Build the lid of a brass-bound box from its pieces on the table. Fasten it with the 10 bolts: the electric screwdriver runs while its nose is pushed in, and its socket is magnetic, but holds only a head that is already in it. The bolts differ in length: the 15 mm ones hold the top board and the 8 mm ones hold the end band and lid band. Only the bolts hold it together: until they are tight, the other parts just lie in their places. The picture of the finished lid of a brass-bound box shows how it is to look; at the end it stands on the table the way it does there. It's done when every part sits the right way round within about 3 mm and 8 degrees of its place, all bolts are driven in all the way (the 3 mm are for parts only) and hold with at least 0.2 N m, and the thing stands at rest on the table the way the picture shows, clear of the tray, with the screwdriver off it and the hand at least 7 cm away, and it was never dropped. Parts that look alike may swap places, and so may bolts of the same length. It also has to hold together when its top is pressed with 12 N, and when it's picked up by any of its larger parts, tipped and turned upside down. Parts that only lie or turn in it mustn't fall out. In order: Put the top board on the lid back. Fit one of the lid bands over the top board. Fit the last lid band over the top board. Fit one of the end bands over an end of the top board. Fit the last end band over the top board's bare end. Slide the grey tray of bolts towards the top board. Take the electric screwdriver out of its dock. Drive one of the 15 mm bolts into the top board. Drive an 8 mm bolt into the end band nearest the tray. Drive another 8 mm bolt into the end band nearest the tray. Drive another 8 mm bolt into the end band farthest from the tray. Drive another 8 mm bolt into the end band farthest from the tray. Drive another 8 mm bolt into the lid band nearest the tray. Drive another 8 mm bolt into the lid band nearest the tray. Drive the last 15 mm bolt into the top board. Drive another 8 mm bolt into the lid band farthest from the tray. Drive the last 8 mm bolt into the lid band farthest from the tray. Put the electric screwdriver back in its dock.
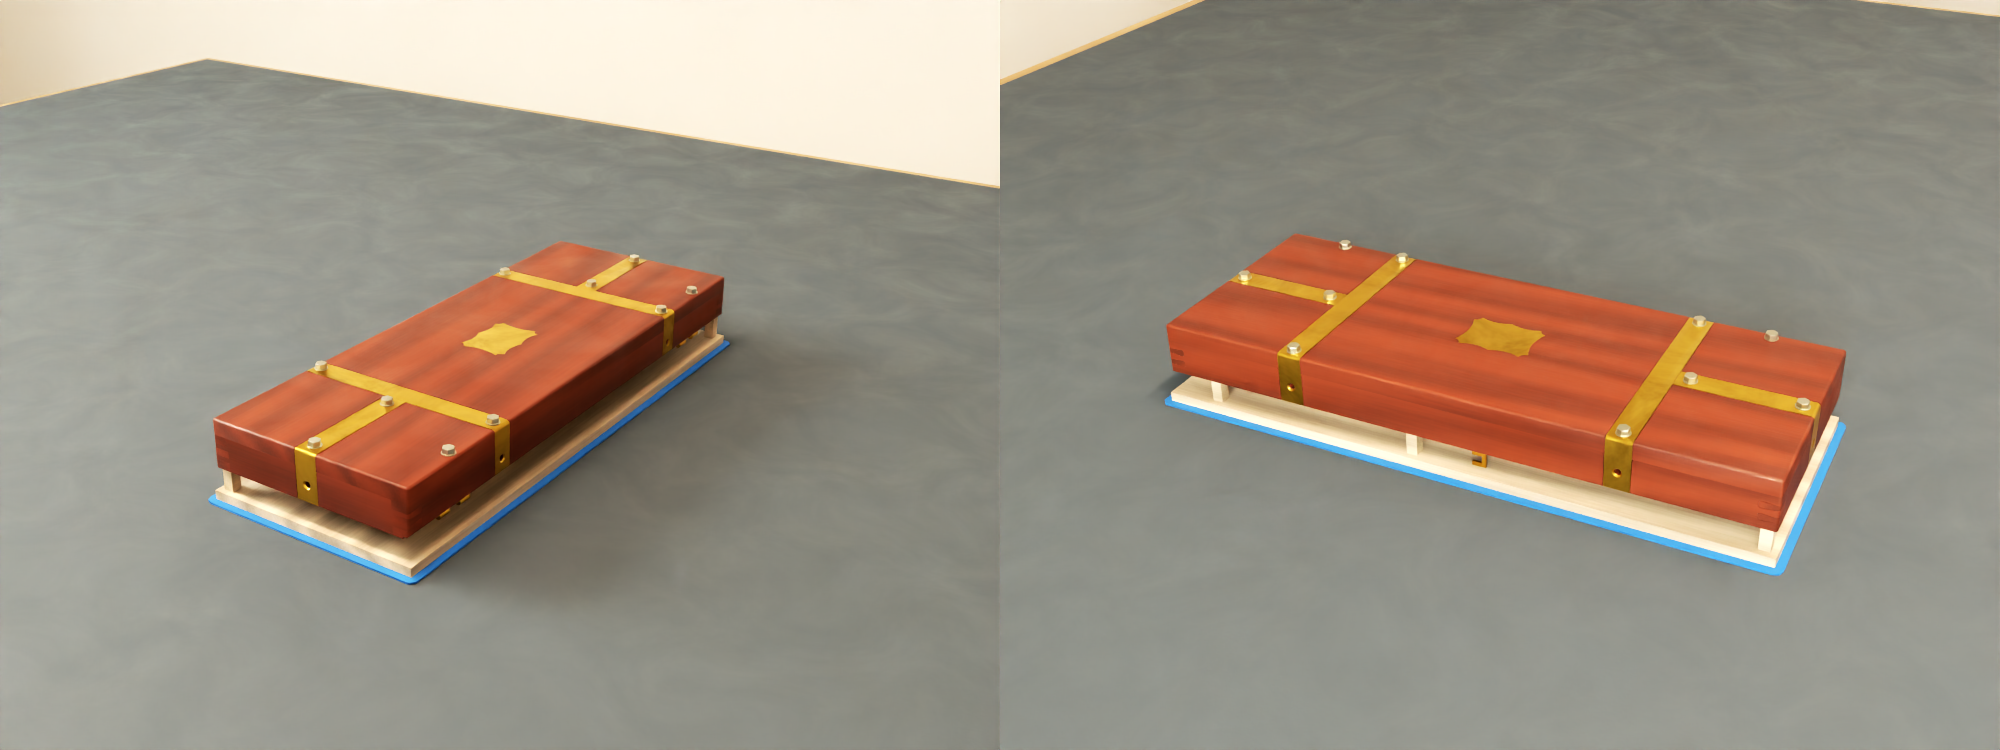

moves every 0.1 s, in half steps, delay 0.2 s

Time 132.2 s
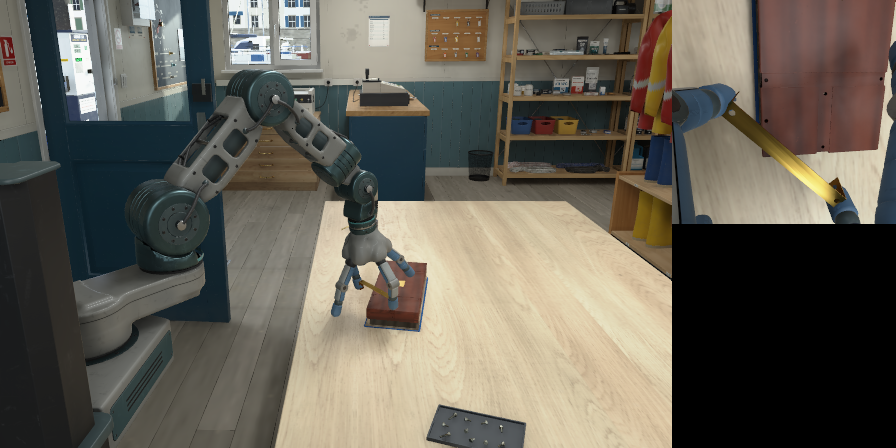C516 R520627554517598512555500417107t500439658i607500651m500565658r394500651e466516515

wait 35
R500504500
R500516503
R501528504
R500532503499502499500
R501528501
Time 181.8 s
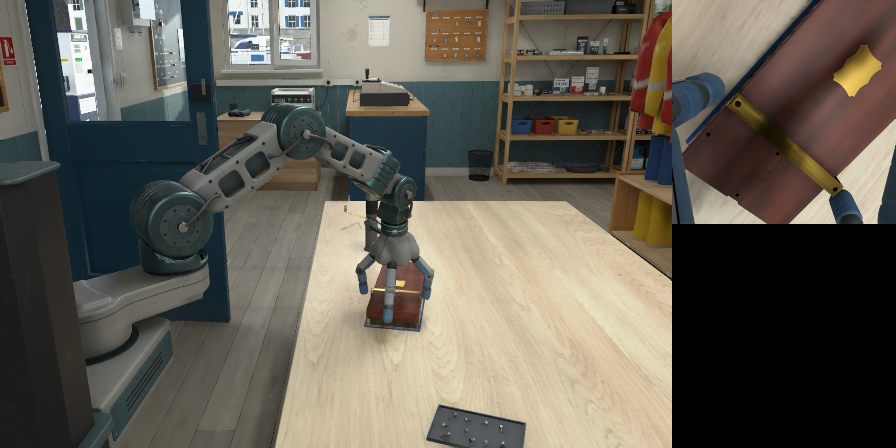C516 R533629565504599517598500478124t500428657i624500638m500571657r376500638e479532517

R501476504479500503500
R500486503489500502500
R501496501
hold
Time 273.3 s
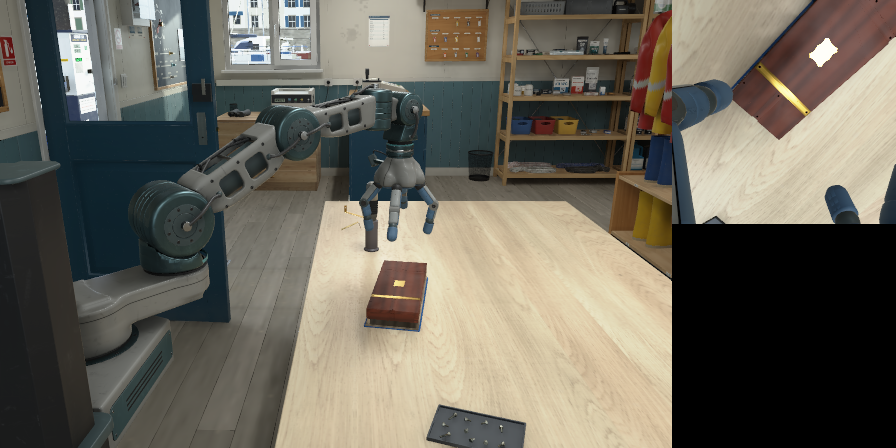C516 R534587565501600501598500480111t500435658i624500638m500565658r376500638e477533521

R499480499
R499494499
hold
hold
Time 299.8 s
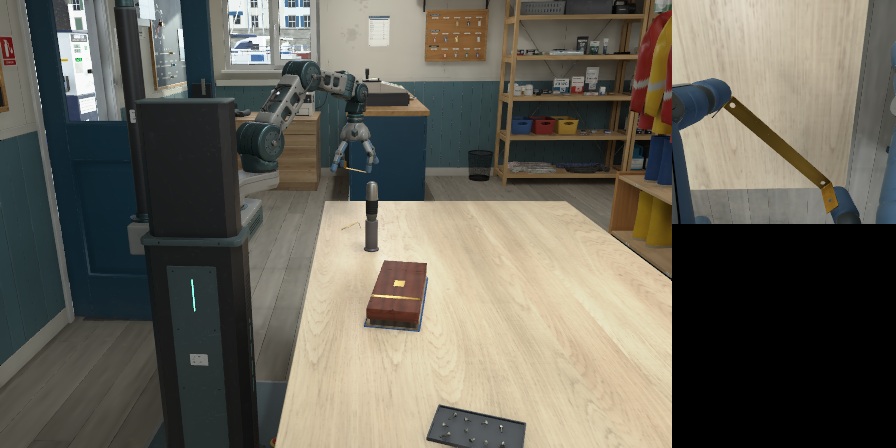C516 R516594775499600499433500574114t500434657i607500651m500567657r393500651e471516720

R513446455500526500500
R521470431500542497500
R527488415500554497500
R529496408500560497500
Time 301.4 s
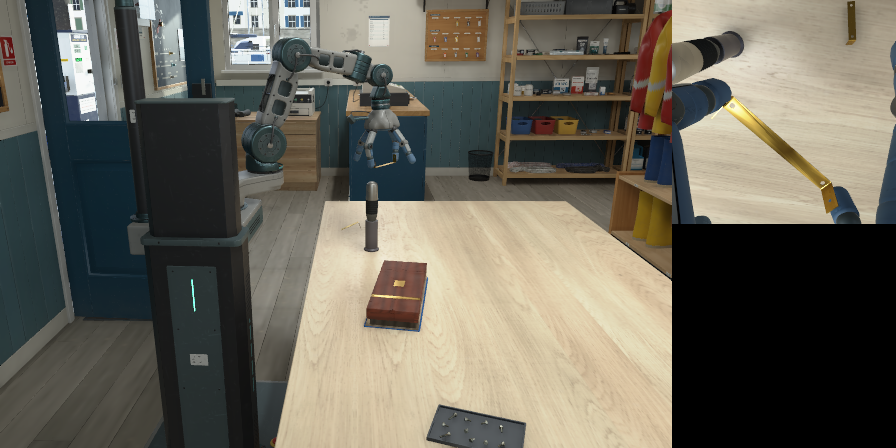C516 R538582705505600494571500570114t500434657i607500651m500567657r393500651e468500687

R532500405496560498500
R529502405496558498500
R529504405496558498500
R530502403496560498500
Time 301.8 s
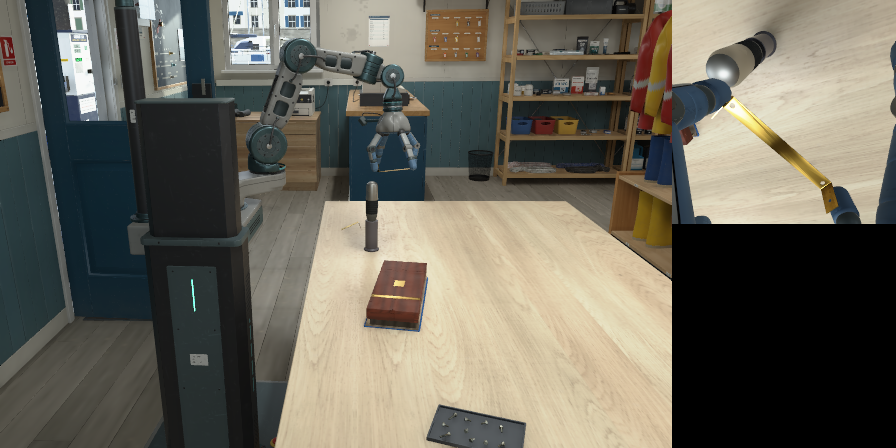C516 R544582684503599490595501532114t500434657i607500651m500567657r393500651e474501682

R530500403494560500500
R530498406494560500500
R530498406494558500500
R529498405494558500500
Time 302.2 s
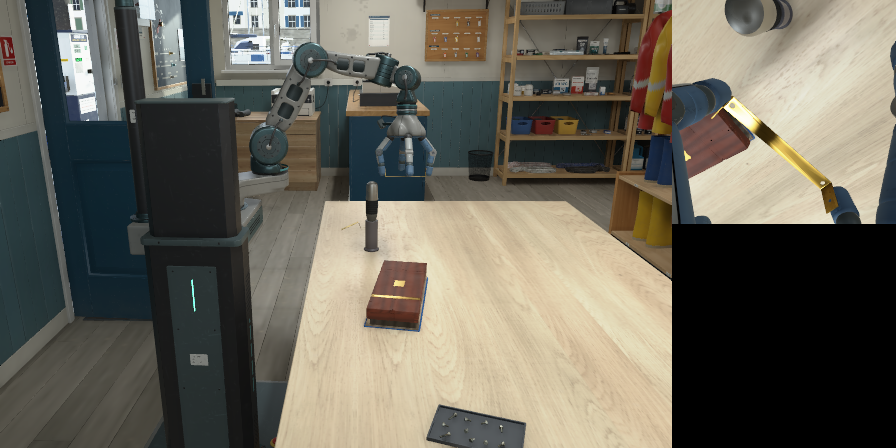C516 R551582664497599487599501488114t500434657i607500651m500567657r393500651e483505676

R524500420496548501500
R519502441499536501500
R517502454497530500500
R516500455497528500500
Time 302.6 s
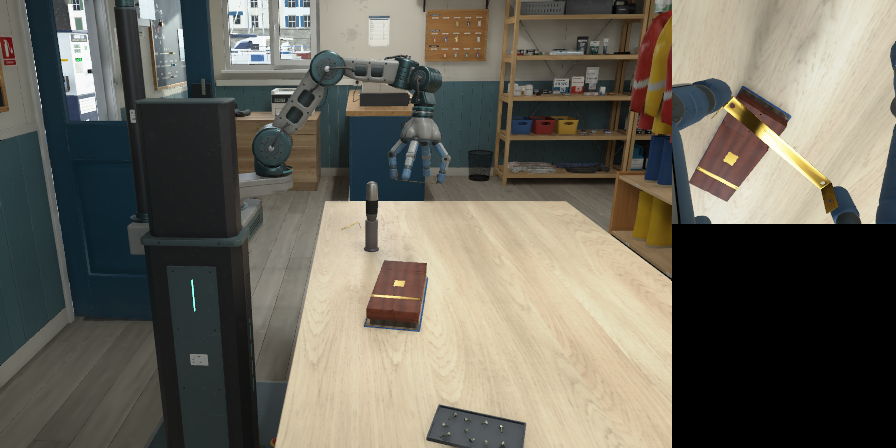C516 R556582647492599486589501454114t500434657i607500651m500567657r393500651e495510667

R514502457499526501500e541520435
R508504465499520501500e522514430
R501504480500510500500
hold
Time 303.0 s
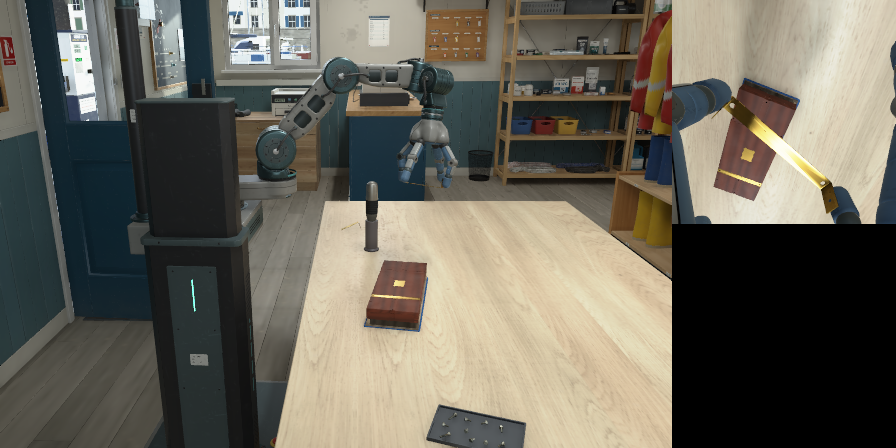C516 R559582638489598486578500438114t500434657i607500651m500567657r393500651e503514655

hold
hold
hold
hold
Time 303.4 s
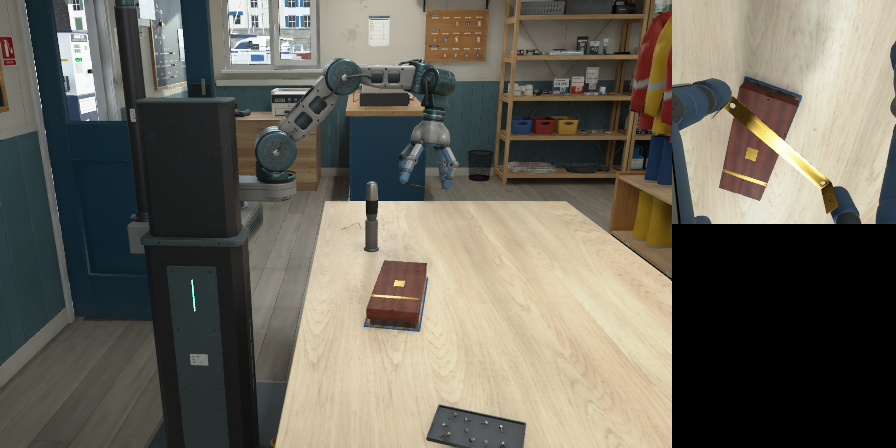C516 R559582637489598487578500437114t500434657i607500651m500567657r393500651e503514654

hold
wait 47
R502504496499502499500
R508518485497508500500e506508497
R517540471496514501500e514514498
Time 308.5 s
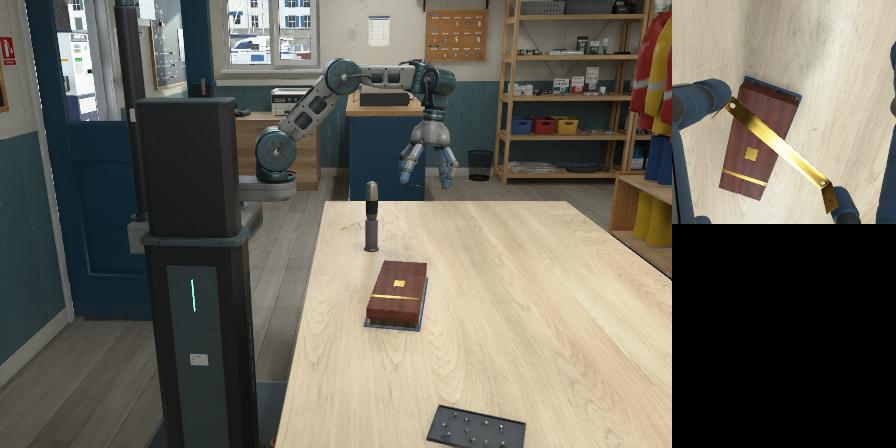C516 R559582638489598487578500437114t500434657i607500651m500567657r393500651e503514653

R521558461496520501500
R523570457496524501500
R520578454497526500500e526530487
R514576462501524499500
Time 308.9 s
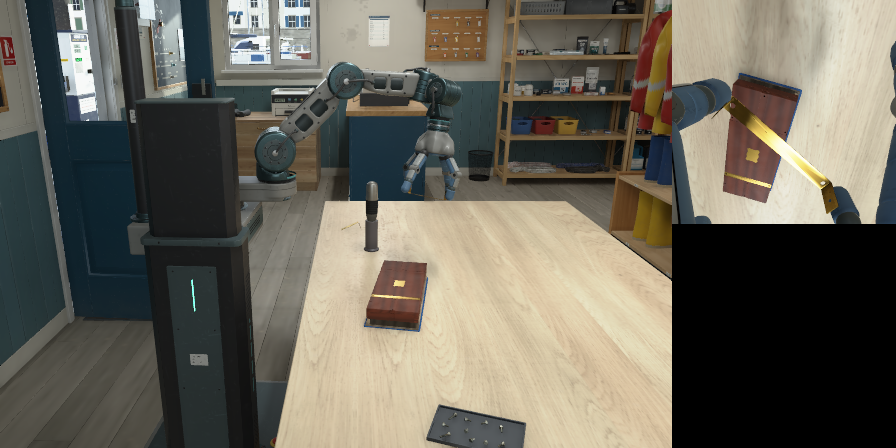C516 R562592631485598485570499428114t500434657i607500651m500567657r393500651e507519652

R508566473503520497500
R504546480502516496500
R502524490
R500508497501502499500
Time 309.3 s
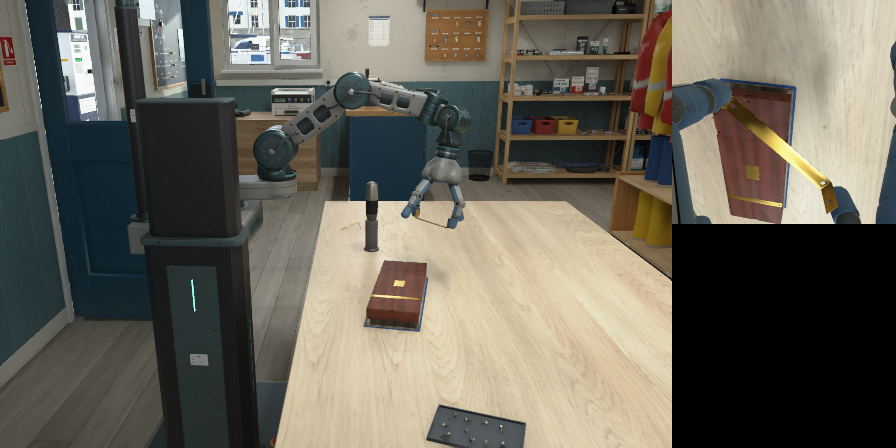C516 R564607624483598488557500418114t500434657i607500651m500567657r393500651e511524649

hold
hold
hold
hold
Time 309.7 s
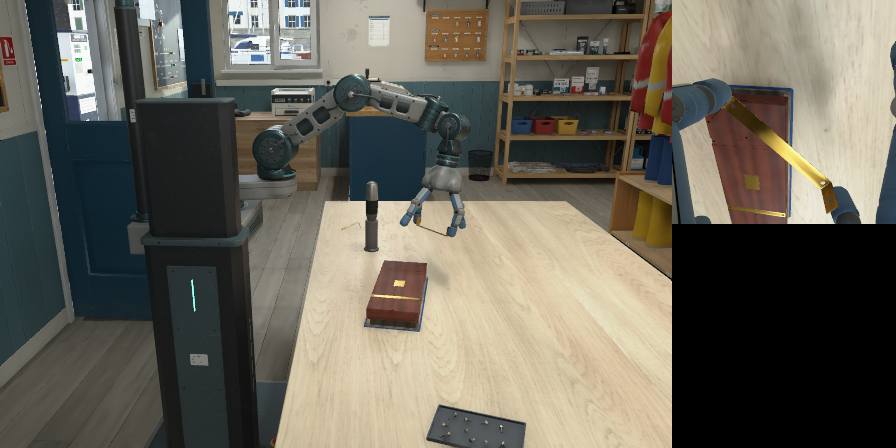C516 R565609623483598489555500416114t500434657i607500651m500567657r393500651e511524648

hold
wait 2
R499506501
R499522501
R499544501
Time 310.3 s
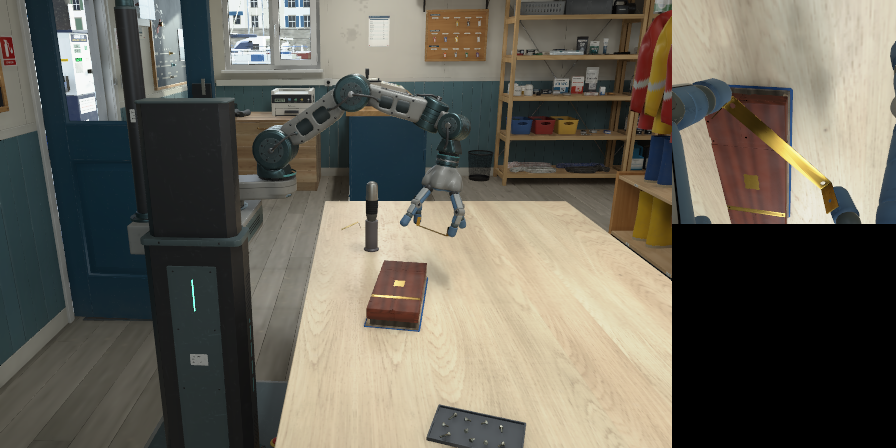C516 R565610623483598489555500416114t500434657i607500651m500567657r393500651e511524648

R501566501
R501574501
R500562503499502499500
R499542501
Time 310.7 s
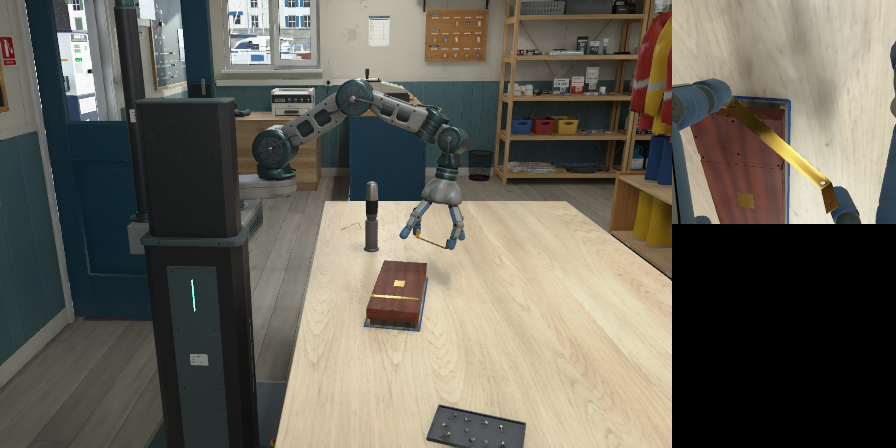C516 R565622624483598489555500416114t500434657i607500651m500567657r393500651e513529648

R499520501
hold
hold
R500498500
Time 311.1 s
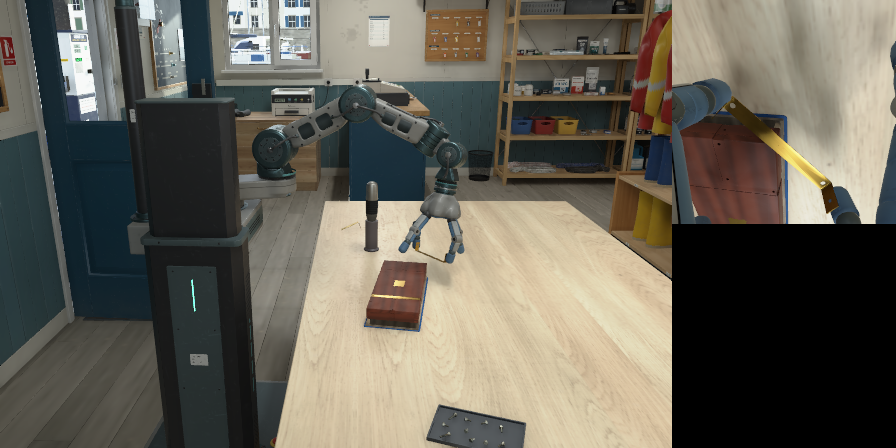C516 R564628624483598488554499416114t500434657i607500651m500567657r393500651e514531648

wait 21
R500502500
R499512499
R497524497500498500500
R493524496
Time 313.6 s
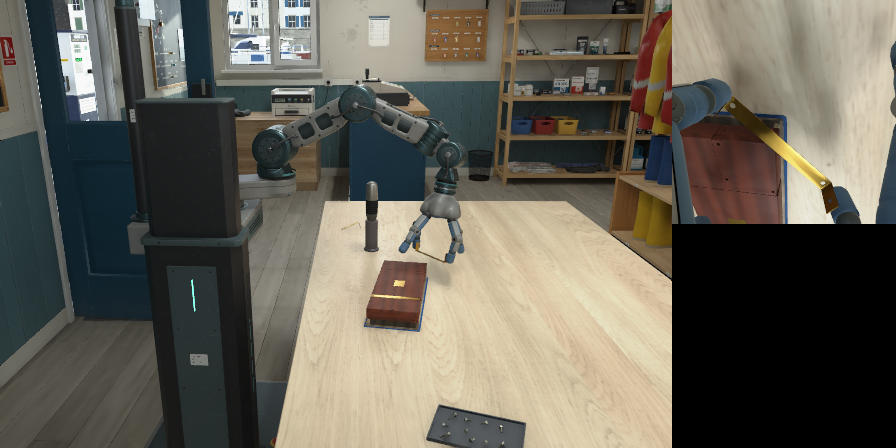C516 R564629624484598488554499416114t500434657i607500651m500567657r393500651e514532648

R489518494
R483510491
R483502488
R483498488t500505500m500493500
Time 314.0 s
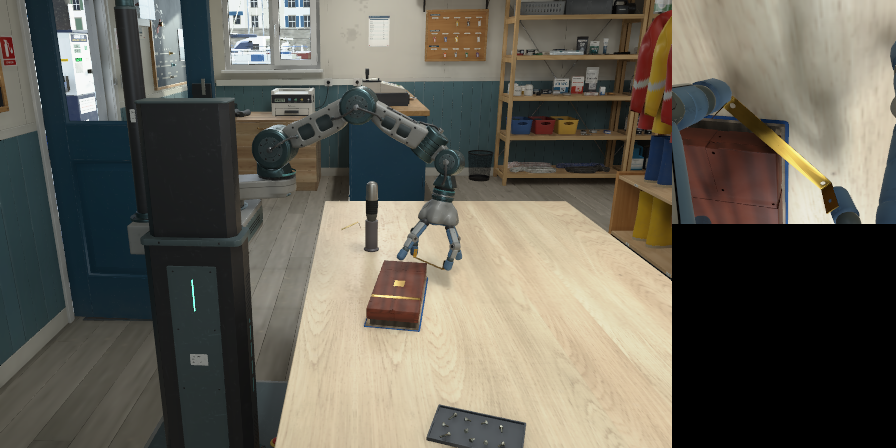C516 R562633622484598488555499416110t500436657i607500651m500564657r393500651e514532647

R483496491t500506500m500493500
R488492492
R492488494t500505500m500492500
R490490493
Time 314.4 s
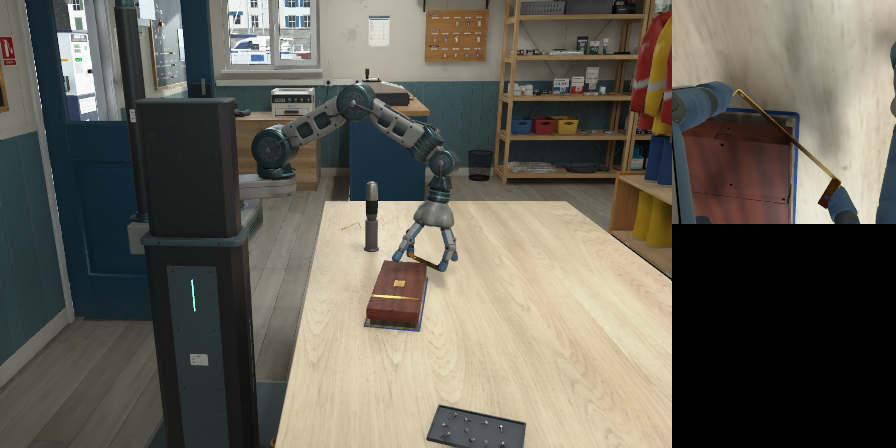C516 R559632620484598488555499417108t500437658i607500651m500564657r393500651e512529646

R486496491
R485500492
R486502491
R486506491
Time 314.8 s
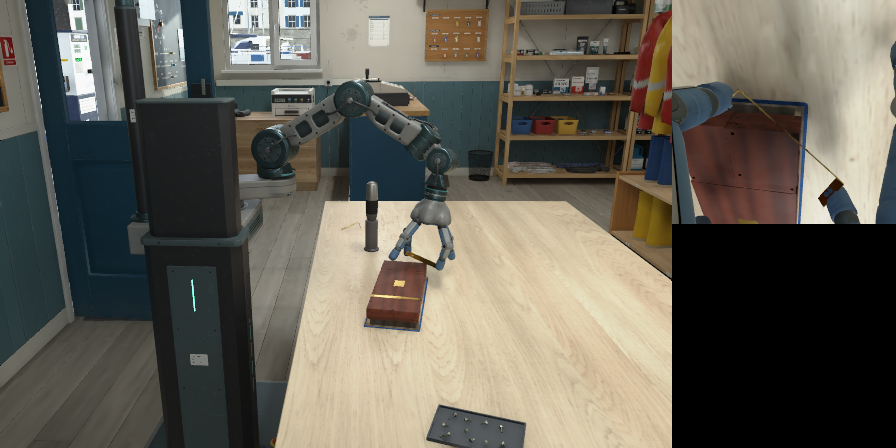C516 R557631619484598488555499416107t500437658i607500651m500563658r393500651e511527646

R486508491
R488510492
R490510493
R496512496
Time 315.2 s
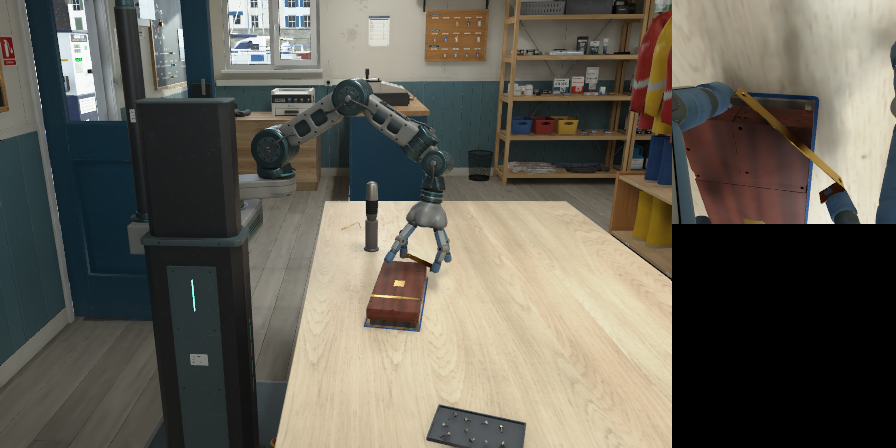C516 R554633617484598488555499416107t500437657i607500651m500563658r393500651e510527645

R500514500
R507514504
R510512507
R510510505
